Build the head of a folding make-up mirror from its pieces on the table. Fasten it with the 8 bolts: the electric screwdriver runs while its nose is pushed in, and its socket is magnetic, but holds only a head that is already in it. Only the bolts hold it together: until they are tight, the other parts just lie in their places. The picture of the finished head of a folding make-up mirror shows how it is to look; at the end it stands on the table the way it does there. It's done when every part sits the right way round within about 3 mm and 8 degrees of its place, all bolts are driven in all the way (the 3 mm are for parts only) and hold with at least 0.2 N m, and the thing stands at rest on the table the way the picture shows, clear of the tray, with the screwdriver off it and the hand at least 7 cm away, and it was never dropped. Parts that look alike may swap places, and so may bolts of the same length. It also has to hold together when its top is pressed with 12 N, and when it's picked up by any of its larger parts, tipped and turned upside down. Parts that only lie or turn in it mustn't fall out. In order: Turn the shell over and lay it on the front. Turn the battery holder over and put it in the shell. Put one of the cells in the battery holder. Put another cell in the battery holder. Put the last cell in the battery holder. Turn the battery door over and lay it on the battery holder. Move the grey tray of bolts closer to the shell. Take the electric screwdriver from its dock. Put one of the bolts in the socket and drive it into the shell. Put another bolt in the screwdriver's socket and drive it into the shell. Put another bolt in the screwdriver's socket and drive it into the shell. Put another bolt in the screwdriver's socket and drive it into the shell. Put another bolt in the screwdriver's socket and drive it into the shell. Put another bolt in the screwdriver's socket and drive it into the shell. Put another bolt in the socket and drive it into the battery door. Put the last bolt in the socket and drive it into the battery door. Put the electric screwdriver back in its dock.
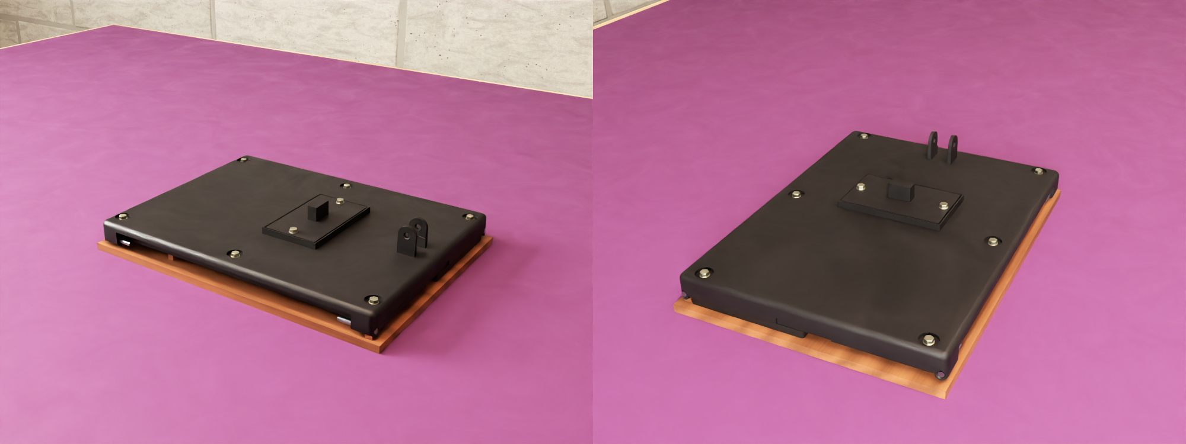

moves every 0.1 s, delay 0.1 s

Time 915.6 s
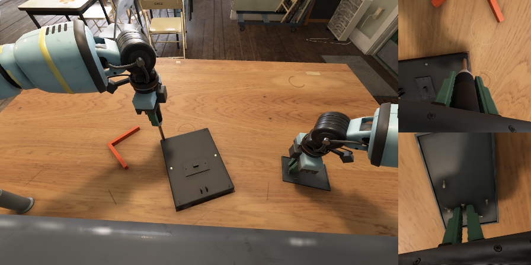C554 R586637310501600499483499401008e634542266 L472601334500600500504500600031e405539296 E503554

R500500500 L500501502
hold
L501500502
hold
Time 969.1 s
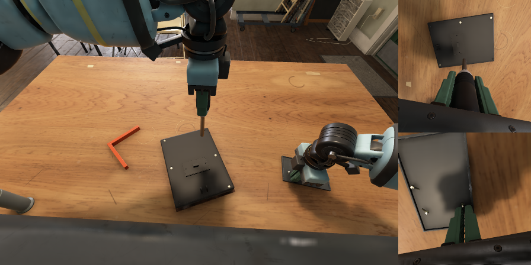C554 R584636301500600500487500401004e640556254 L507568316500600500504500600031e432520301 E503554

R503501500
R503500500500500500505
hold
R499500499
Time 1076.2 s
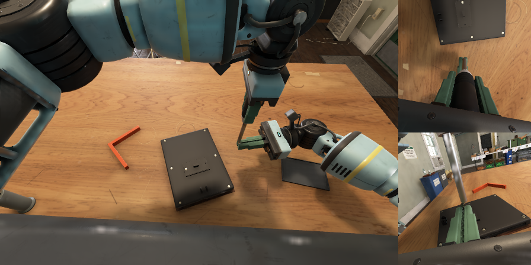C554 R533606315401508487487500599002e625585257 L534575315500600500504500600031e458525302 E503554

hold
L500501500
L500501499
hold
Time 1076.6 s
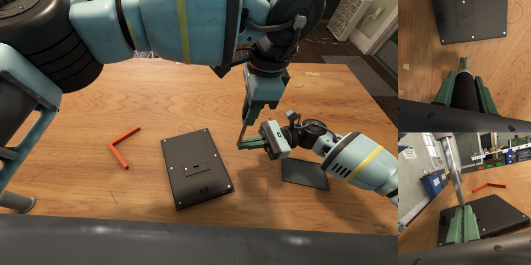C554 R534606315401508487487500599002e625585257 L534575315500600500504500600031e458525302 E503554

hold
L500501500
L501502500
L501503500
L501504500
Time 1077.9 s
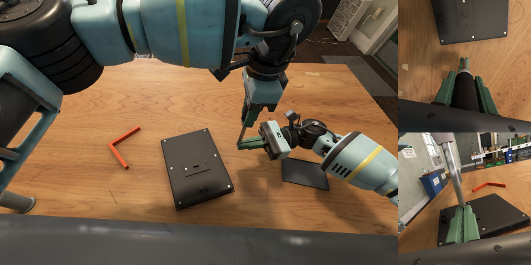C554 R533607315401509487487500599002e625585257 L534577315500600500504500600031e458526302 E503554

L500500500
L500499500
L500500500
hold
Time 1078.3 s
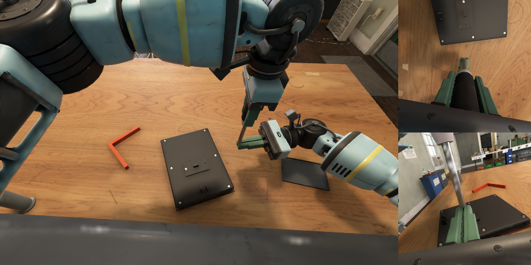C554 R533606315401508487487500599002e625585257 L534576315500600500504500600031e458525302 E503554

hold
hold
hold
hold
hold
L500500500
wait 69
R500500500500500500514
R500500500500500500508
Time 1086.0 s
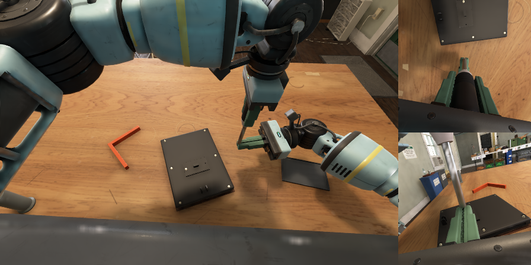C554 R533606315401508487487500599002e625585257 L534576315500600500504500600031e458525302 E503554

hold
hold
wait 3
L500498500
L500497500
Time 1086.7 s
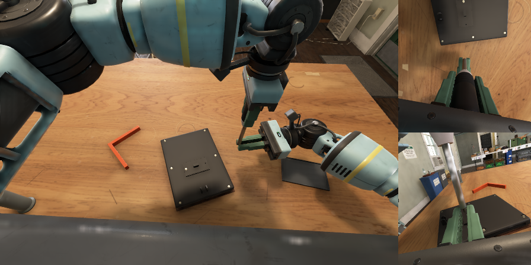C554 R533606315401508487487500599010e625585257 L534576315500600500504500600031e458525302 E503554

R502500500 L499494500
R505500500 L496494499
R510499500 L490497498
R515498501 L483503497
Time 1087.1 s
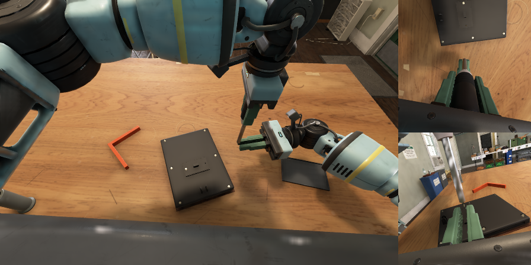C554 R536606315401508487487500599009e626584256 L532575315500600500504500600031e455524302 E503554

R520498502502499498500 L474512497
R523498502505499496500 L466520496
R523498500509498492500 L464524495
R522498496514497489500 L466526495e466510502
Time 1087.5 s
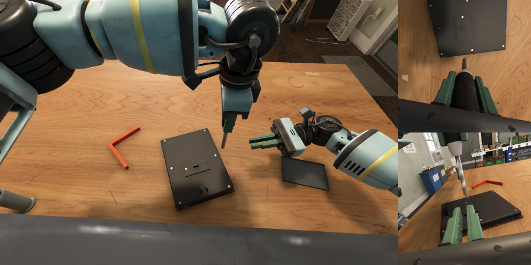C554 R545605316402516486485493599009e630580254 L518583313500600500504500600031e441528304 E503554

R522498495518496485500e518477495 L472526496
R521498495520494482500 L480525498
R521495496521492481500 L490520500
R521499494520490481531 L495519499
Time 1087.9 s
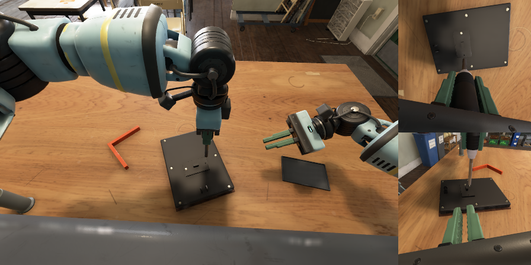C554 R555604313411544486471470591009e637569252 L509593312500600500504500600031e432533304 E503554

R522496495520489481500 L499511500
R523496495519488481500 L500506500
R523496495518487481500
R522496495516486480500 L500500500
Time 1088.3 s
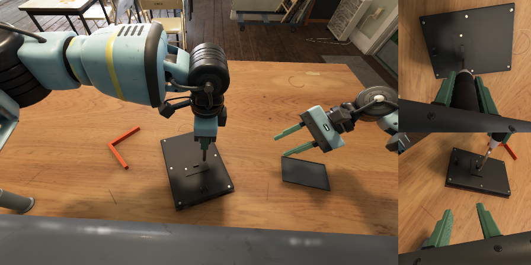C554 R565602311430571489446457572040e641561250 L509597312500600500504500600031e432534304 E503554

R522495494515484480500
R523495494514483480500
R523494495512482480500
R523493495511482480500
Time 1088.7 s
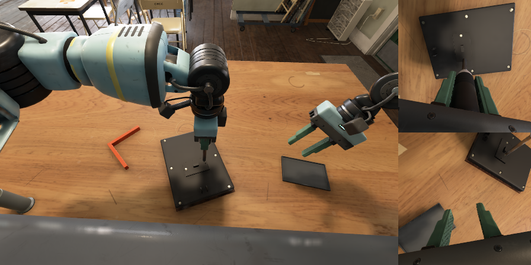C554 R574600309454588492421463549040e642557249 L509597312500600500504500600031e432535304 E503554

R523494494510481479500
R523494494508481479500
R521494496506483482500
R518495497504485484500
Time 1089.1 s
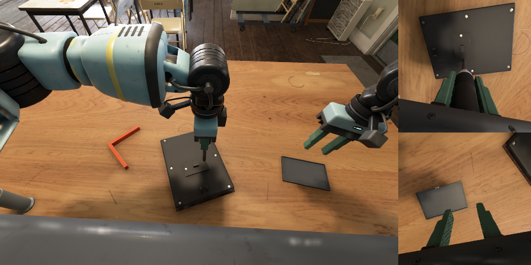C554 R585597306488599497402488517040e643552250 L509597312500600500504500600031e432535304 E503554

R513496498502489488500
R508497499501493493500
R504498499501497497500
hold
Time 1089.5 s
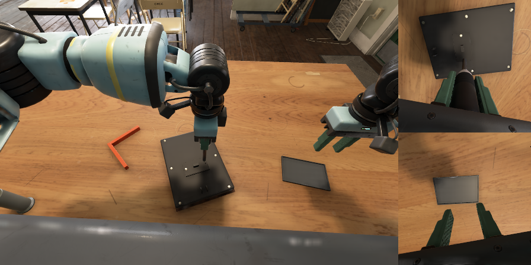C554 R589596306500600499400500505040e642551251 L509597312500600500504500600031e432534304 E503554

hold
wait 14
L501502499
L502504499
L503506499
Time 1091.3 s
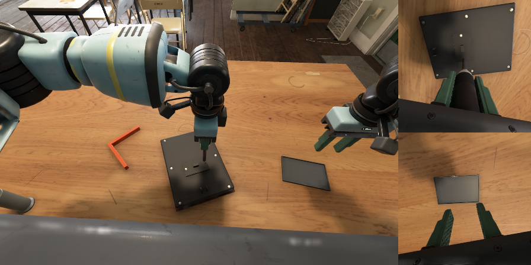C554 R589596306500600499400500505040e642551251 L509598311500600500504500600031e433535304 E503554

L503506500
L502504500
L500503500
L500502501
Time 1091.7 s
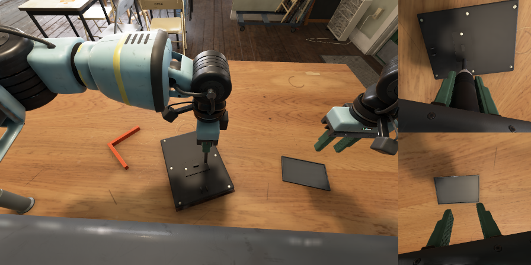C554 R589596306500600499400500505040e642551251 L510600311500600500504500600031e434536304 E503554

L500500502
L500499502
L500499502
L500500501
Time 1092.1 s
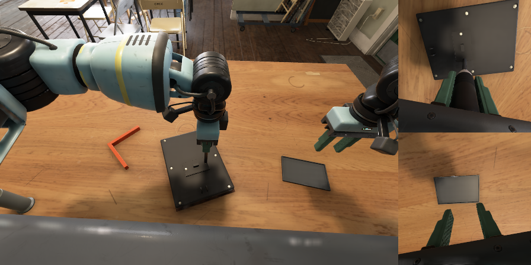C554 R589596306500600499400500505040e642551251 L510601312500600500504500600031e434537304 E503554

L500500500
L500500499
L499499497
L499499497
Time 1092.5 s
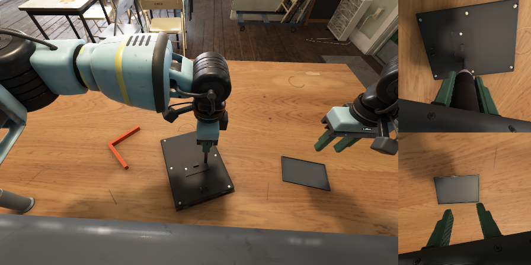C554 R589596306500600499400500505040e642551251 L510601312500600500504500600031e433537304 E503554

L499500498
L500501500
L501501501
L502500501
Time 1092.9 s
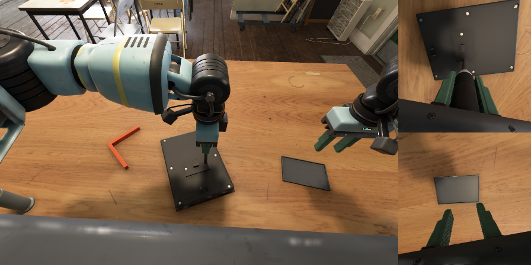C554 R589596306500600499400500505040e642551251 L510601311500600500504500600031e433537304 E503554

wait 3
L500499500
hold
L500500500
L500502499
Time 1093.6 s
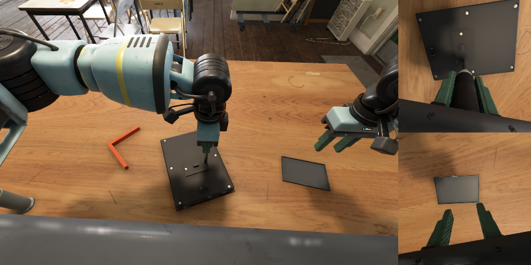C554 R589596306500600499400500505040e642551251 L510601312500600500504500600031e434537304 E503554

L500504499
L500504500
L500505500
L500505500
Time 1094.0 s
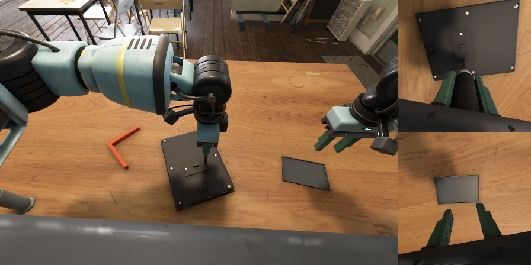C554 R589596306500600500400500505040e642551251 L510602312500600500504500600031e434538304 E503554

hold
hold
L500504501
hold
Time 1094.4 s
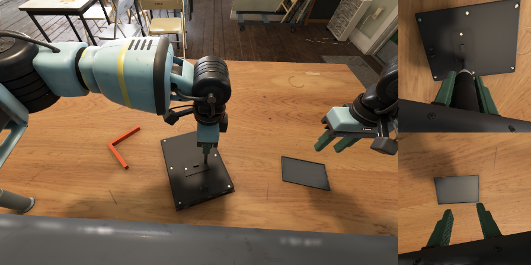C554 R589596306500600499400500505040e642551251 L510602312500600500504500600031e434538304 E503554

hold
hold
hold
hold
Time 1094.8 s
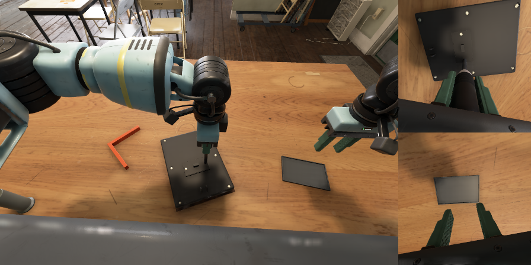C554 R589596306500600499400500505040e642551251 L510602312500600500504500600031e434538304 E503554

hold
L500504500
hold
hold
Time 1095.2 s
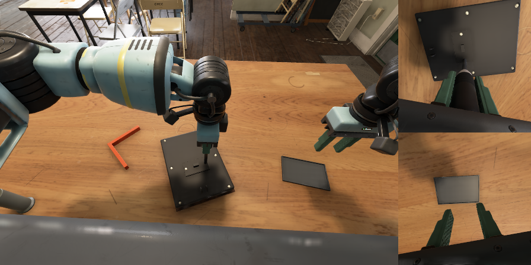C554 R589596306500600500400500505040e642551251 L510602312500600500504500600031e434538304 E503554

hold
L500504500
hold
hold
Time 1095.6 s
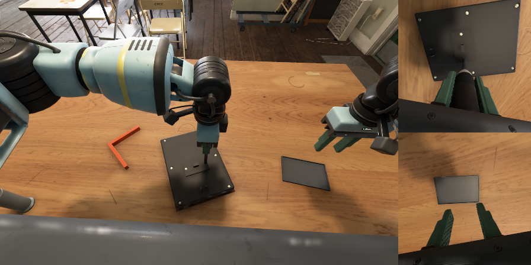C554 R589595306500600500400500505040e642551251 L510602312500600500504500600031e434538304 E503554

L501504500
hold
hold
L500504501
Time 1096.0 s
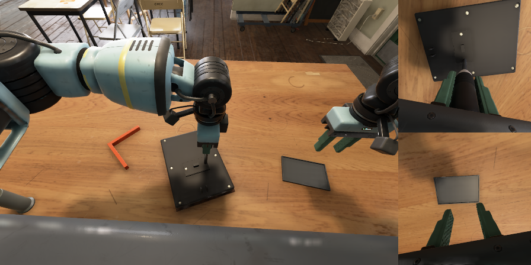C554 R589595306500600500400500505040e642551251 L510603312499600500504500600031e434538304 E503554

hold
hold
hold
L501504500
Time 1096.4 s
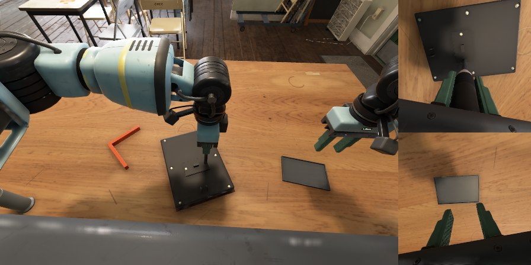C554 R589595306500600500400500505040e642551251 L510603312500600500504500600031e434538304 E503554

L500505500
hold
hold
hold
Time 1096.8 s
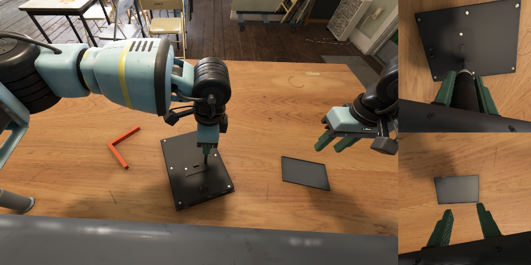C554 R589595306500600500400500505040e642551251 L510603312500600500504500600031e434538304 E503554

hold
hold
hold
hold
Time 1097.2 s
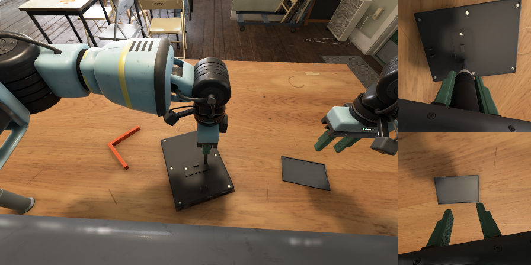C554 R589595306500600500400500505040e642551251 L510603312500600500504500600031e434538304 E503554

hold
hold
hold
hold
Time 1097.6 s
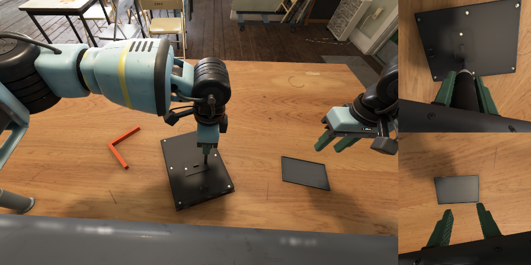C554 R589595306500600500400500505040e642551251 L510603312500600500504500600031e434538304 E503554

hold
hold
hold
hold
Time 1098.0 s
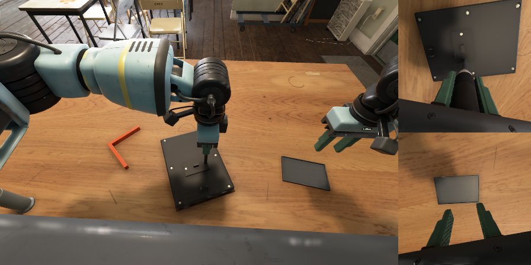C554 R589595306500600500400500505040e642551251 L510603312500600500503500600031e434538304 E503554

hold
L500502500500499500500
L500499500500497500500
L500498500500496499500
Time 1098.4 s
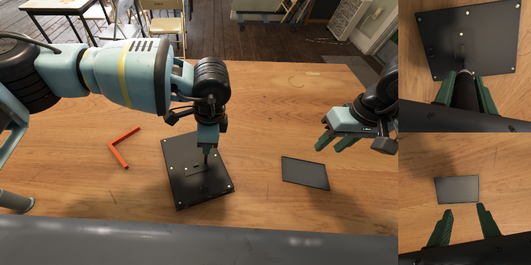C554 R589595306500600499400500505040e642551251 L510602312500600500501500600031e434538304 E503554

L500498500500496499500
L500495500500497500500
L501493500
L501494500
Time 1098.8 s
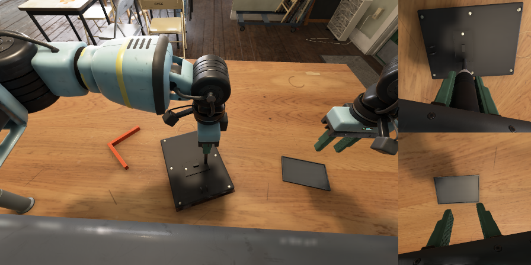C554 R589595306500600500400500505040e642551251 L510601312500600500497500600031e434537304 E503554

hold
hold
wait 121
L500498500
L500495500
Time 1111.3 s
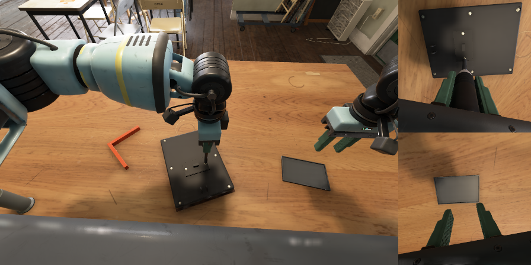C554 R589596306500600499400500505040e642551251 L510601312500600500497500600031e434537304 E503554

L499490500
L495483499
L489478497
L480477495
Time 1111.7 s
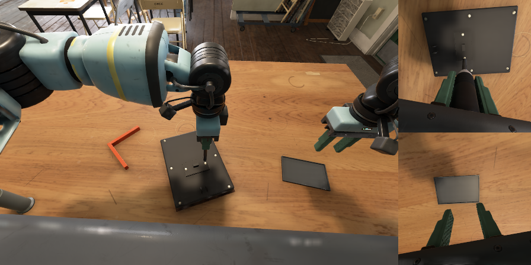C554 R589596306500600499400500505040e642551251 L508594311500600500497500600031e431533303 E503554

L471478493
L461482491
L454486489
L451491488e452494482
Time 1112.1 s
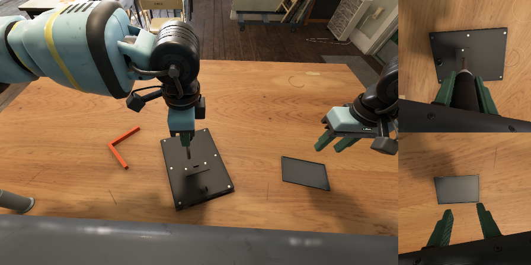C554 R589596306500600499400500505040e642551251 L492586307500600500497500600031e415530299 E503554

L450494488
L450496488
L450497488
L449495489
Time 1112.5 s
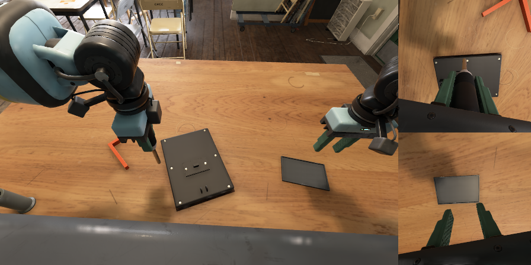C554 R589596306500600499400500505040e642551251 L469585302500600500497500600031e393530288 E503554

L449495489e456501462
L449495490
L450496490
L450498489
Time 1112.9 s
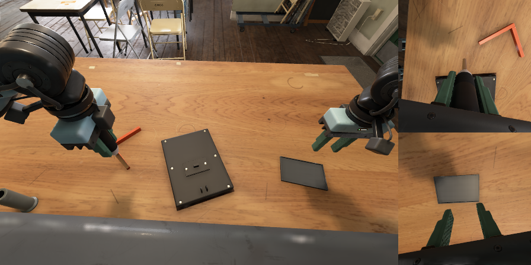C554 R589598307500600499400500505040e642552252 L447585298500600500497500600031e375534271 E503554

L450496490
L450496489
L449495488
L450494488e482512449
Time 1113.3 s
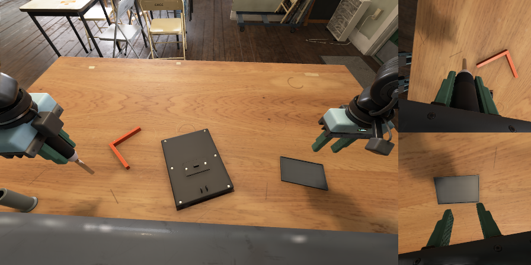C554 R589598307500600500400500505040e642552252 L425583293500600500497500600031e363537247 E503554

L451494488
L451493488e491513454
Re500497502 L451493489
L452496489e498511461
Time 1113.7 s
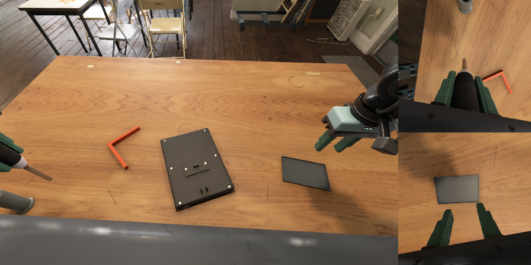C554 R589595305500600499400500505040e642550251 L403578286500600500497500600031e358539225 E503554

L453496490
L458498490e501509472
Re499496500 L464499491
L468502492e502506481
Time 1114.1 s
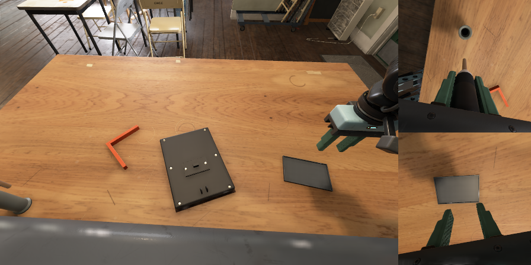C554 R589594305500600499400500505040e643549251 L384576281500600500497500600031e359541211 E503554

Re499497500 L471503493
L476502494e502503488
L480500496
L486502496
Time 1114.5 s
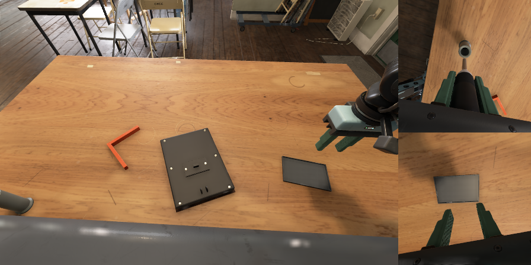C554 R589594305500600499400500505040e643550251 L373577278500600500497500600031e360542205 E503554

L492499498
hold
hold
hold
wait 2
